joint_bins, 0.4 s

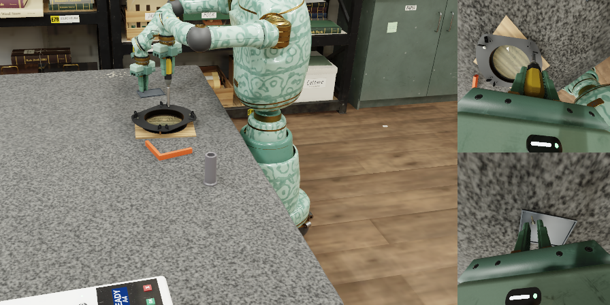R joints 90 39 -105 88 106 -81 131, 525 -227 25, -1 1 -100, -84 -55 0, 15. L joints 102 17 -92 100 126 -107 54, 455 27 191, 0 0 -100, -88 -47 0, 29. Torso joints 279. Base. Camera 816 2150 975, -25 -84 -47, -96 27 4

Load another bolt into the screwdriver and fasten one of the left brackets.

128 128 128 128 128 128 128 34 126 128 127 127 125 129 127 44 128 128 128 128
